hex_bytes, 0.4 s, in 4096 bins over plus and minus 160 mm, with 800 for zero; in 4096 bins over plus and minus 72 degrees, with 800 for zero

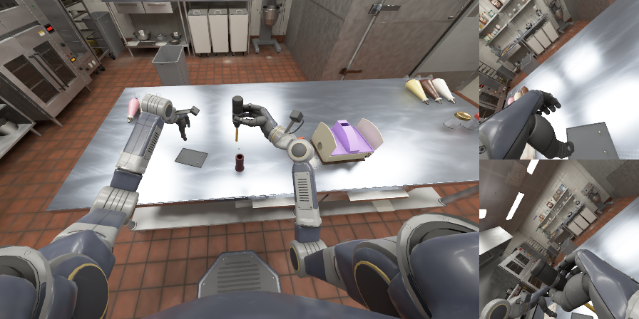R -1 345 446, -98 2 19, 19 -2 98, 30, tips 16 27 124, 21 71 125, 4 71 125, -13 70 122, -28 69 109. L -239 504 532, 1 100 0, 7 0 -100, 69, tips 15 -4 124, 21 -89 125, 4 -89 125, -12 -90 121, -28 -91 109. Base. Camera 676, 0 80 60, 100 -1 0

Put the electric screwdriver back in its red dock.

7F980E7EC800800800D868008008008008008008008008008008008008008008008137F88017FE7FD80046480080080080080080080080080080080080080080080080A7EC7FE
